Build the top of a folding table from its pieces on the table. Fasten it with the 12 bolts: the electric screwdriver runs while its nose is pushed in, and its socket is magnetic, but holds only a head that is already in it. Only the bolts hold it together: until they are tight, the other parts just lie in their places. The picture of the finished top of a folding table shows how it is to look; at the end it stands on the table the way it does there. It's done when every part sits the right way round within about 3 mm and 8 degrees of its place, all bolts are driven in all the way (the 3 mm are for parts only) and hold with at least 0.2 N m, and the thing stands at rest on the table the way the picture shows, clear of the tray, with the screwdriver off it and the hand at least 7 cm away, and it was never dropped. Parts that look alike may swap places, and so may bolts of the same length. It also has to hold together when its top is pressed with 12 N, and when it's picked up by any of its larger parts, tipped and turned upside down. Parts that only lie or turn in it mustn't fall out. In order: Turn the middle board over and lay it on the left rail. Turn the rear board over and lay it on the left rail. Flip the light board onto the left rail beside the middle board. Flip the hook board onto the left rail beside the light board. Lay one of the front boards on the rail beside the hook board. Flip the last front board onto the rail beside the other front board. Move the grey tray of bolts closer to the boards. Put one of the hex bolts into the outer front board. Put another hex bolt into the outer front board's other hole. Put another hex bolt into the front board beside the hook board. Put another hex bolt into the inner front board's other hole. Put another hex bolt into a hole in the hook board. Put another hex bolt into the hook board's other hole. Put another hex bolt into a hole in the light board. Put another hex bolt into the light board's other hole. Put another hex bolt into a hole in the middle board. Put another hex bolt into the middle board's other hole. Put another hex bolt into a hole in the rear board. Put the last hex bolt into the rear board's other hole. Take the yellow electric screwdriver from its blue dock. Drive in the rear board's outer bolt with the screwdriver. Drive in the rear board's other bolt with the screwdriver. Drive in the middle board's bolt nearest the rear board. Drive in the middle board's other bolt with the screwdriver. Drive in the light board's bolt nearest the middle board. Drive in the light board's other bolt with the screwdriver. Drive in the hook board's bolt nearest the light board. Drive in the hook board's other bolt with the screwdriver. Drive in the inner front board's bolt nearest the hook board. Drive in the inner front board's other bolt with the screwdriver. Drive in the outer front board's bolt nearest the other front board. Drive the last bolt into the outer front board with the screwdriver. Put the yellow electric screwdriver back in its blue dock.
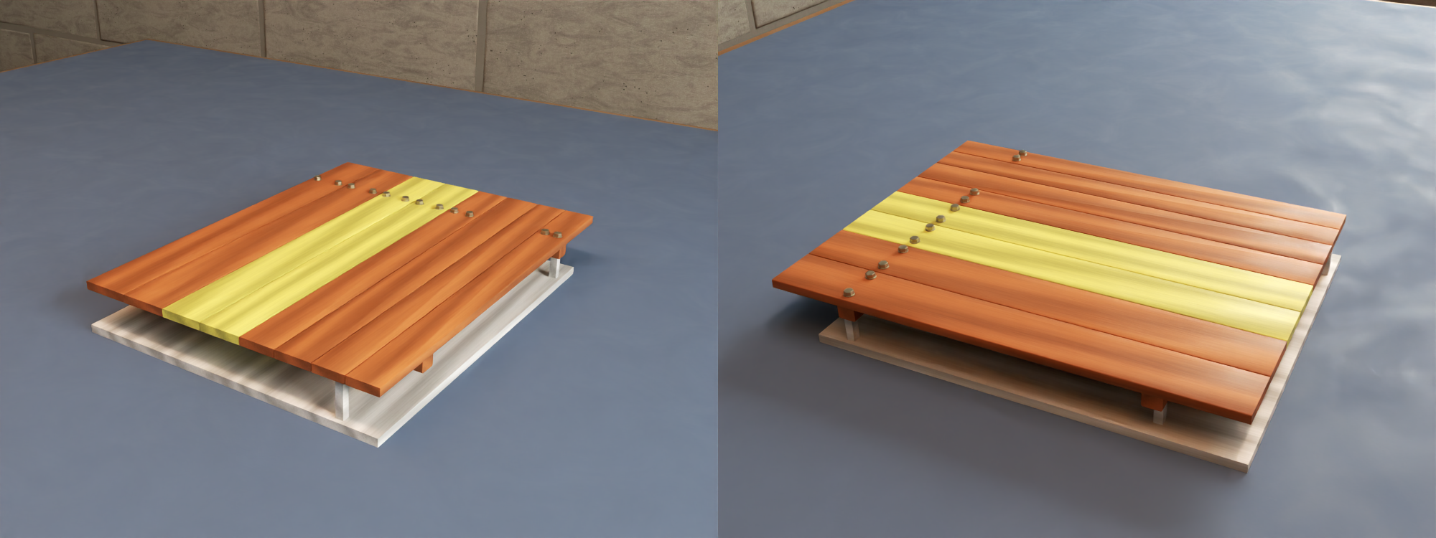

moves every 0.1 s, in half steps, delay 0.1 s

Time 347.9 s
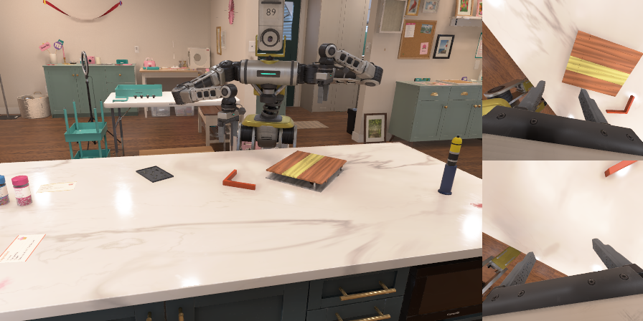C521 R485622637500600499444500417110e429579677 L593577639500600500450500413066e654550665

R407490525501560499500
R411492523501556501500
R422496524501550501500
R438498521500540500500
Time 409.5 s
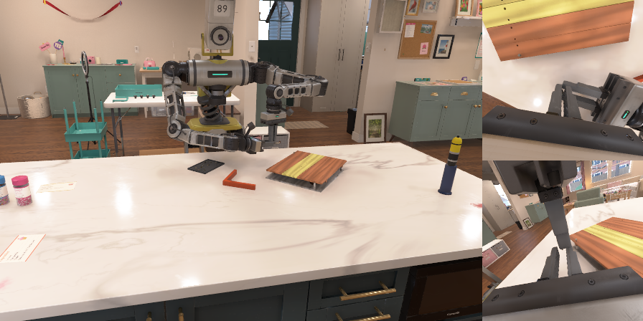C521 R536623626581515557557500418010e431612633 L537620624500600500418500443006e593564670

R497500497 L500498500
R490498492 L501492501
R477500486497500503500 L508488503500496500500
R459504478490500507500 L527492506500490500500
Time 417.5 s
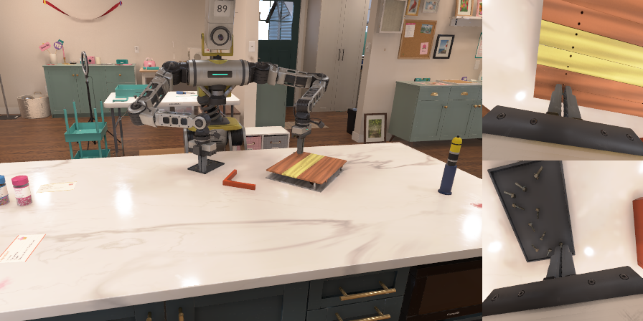C521 R462647595500600500587500451002e393589617 L571636630500600499445499417006e600563694

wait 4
R500498500
R500488500 L500502500
R499474499 L500504500
R500454500 L500504500
R501440501 L500504500500500500515
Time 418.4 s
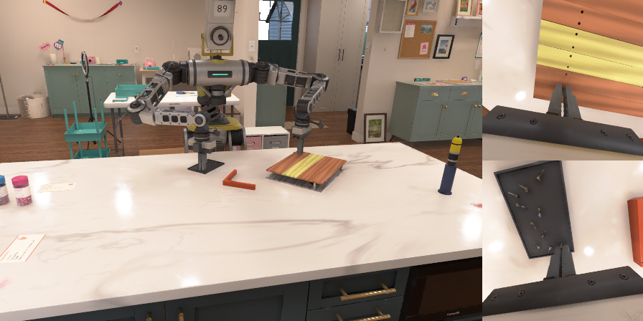C521 R461643595500600500587500451002e392588616 L571636630500600499445499417006e600563694

R508432503503500497500 L500502500500500500509
R521438511508502490500
R546454521515508481500 L500500500
R572472529524512470500e525522501
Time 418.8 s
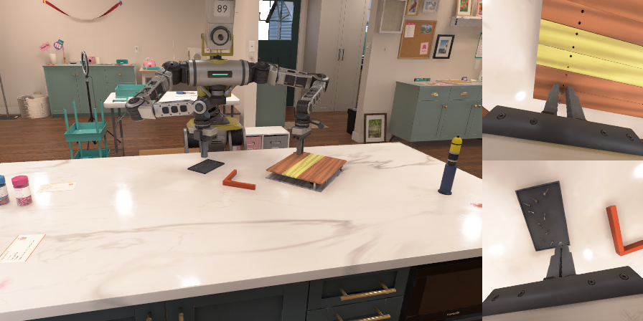C521 R465629597505600503587497450002e392584614 L571637630500600499445499417015e600563694

R596488535533516459500
R607496538539518454500
R610496541542518454500 L500496500
R608494543543518456500 L500492500
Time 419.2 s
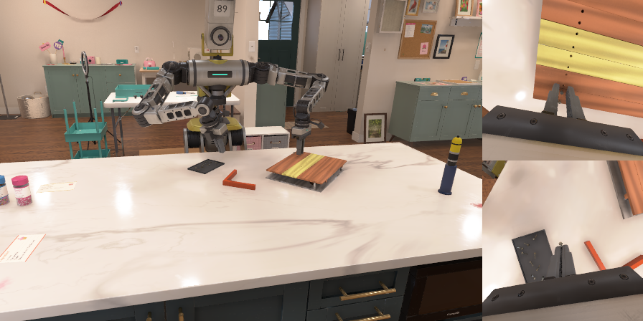C521 R485626605536590526577487438002e399590615 L571636630500600499445499417015e600563694

R605494543545516457500 L496480498
R603494540546516456500 L487468498500504500500
R603492540548514457500 L469458493500510500500
R600492539547512460500 L451452487500516500500
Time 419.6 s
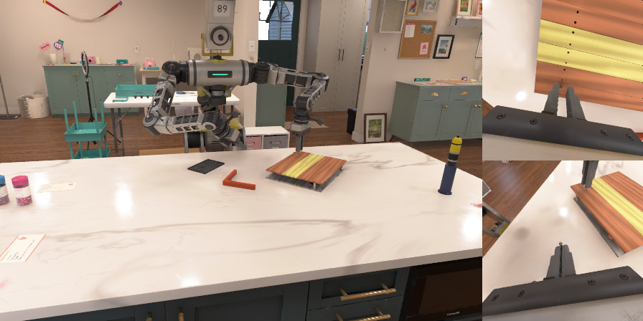C521 R511624614567556548564489424002e411604622 L567630630500600499442499419015e600562693

R599492538546510461500 L434454484503522500500
R594492536543508464500 L422456482503526500500
R582496537534504472500 L416456481500528500500
R565500533522502483500 L419458481500528500500
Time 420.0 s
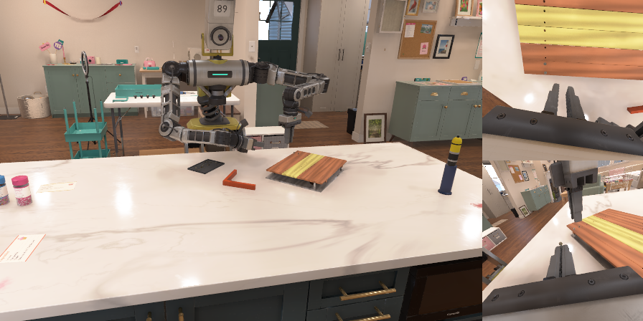C521 R529623621579524556558498419002e423611629 L554621626500600500430500429015e599563685

R541502525510502493500 L429466483500524500500e479494435
R520502514 L441478485500518500500
R508502506500500500500 L462490491500512500500
L480500496
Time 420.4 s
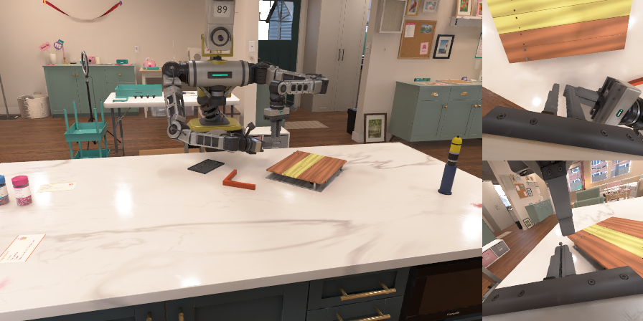C521 R537623626581515557557500418002e431613633 L539615623500600500419500441015e594563672

L493504498
hold
hold
hold
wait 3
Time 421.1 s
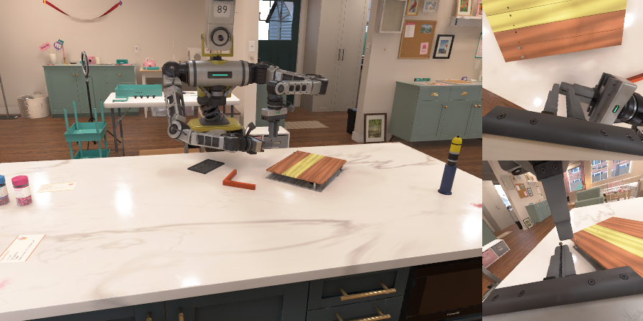C521 R537623626581515557558500418002e431613633 L538615623500600500419500442015e593563669

hold
L500500500500502500500
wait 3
L500502503
L498508504
L497516508
